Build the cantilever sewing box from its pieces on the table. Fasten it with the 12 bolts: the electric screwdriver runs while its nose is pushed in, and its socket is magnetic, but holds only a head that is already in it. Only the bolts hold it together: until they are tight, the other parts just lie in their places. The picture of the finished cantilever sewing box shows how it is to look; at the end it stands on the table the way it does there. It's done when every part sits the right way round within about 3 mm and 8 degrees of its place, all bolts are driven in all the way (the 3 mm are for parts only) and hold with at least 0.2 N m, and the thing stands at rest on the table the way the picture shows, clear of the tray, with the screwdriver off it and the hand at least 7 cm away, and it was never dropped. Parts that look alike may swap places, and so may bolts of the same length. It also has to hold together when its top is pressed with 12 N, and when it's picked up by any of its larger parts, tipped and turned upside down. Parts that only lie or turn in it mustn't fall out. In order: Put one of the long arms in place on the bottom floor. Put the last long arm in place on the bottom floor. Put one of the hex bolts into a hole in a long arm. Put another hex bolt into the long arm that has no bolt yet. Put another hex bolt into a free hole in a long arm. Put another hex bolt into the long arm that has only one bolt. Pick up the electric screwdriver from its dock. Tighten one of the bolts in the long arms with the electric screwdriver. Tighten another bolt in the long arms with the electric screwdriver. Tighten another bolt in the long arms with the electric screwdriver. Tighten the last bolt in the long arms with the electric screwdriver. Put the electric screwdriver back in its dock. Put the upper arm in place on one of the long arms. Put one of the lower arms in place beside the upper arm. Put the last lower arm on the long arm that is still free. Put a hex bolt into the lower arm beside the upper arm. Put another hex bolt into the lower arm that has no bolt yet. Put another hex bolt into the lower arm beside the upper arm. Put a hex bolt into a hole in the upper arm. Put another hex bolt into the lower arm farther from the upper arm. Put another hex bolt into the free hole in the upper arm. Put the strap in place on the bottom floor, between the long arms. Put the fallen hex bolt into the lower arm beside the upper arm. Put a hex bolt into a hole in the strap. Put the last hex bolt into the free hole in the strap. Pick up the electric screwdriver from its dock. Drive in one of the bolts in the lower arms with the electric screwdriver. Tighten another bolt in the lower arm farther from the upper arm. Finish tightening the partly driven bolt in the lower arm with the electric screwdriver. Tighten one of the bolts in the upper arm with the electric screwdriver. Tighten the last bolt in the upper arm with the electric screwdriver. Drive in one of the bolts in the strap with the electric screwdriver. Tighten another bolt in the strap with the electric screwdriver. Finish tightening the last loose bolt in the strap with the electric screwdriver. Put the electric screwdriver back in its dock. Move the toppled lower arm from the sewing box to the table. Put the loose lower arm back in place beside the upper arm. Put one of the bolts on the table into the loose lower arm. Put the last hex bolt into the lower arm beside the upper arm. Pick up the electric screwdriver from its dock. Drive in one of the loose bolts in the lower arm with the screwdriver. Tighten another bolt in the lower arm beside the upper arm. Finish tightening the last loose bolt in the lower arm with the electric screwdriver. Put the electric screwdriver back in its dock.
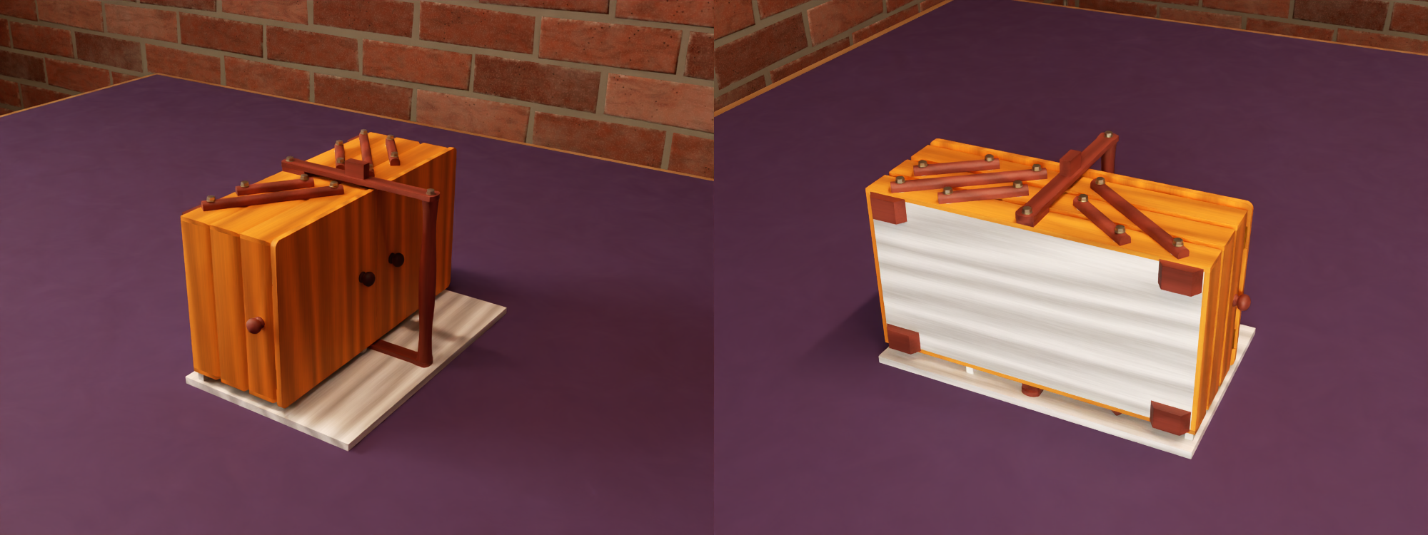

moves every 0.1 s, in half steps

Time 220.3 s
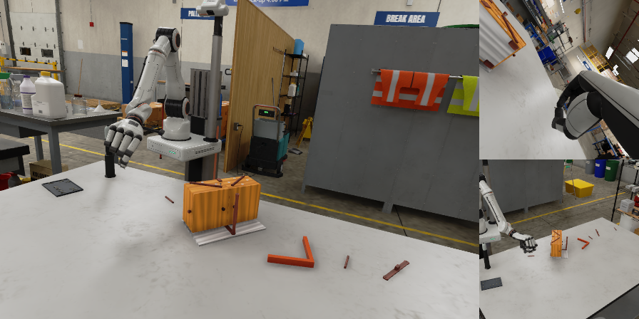C517 R409581468482582446543457420000t524556654i526577656m509562601r486557590l470557581e411465598

R558480484495466511500
R558482484495464511500
R557480486495464511500
R559480486495464511500
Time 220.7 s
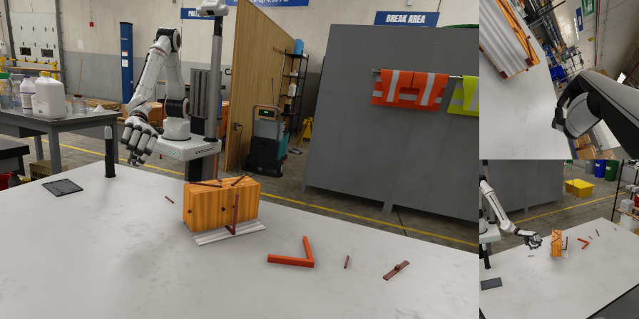C517 R422577464488579440566461436000t524556654i526577656m509562601r486557590l470557581e412466596

R563480487495464511500
R565482488496464509500
R565484488497464510500
R567488490497464510500
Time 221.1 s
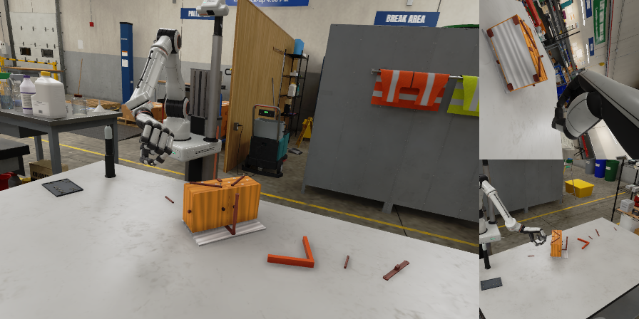C517 R437574461497577436584467457000t524556654i526577656m509562601r486557590l470557581e413467593

R569486489499464510500
R570488491501464511500
R572490492501464511500i500499500
R575494497501464511500
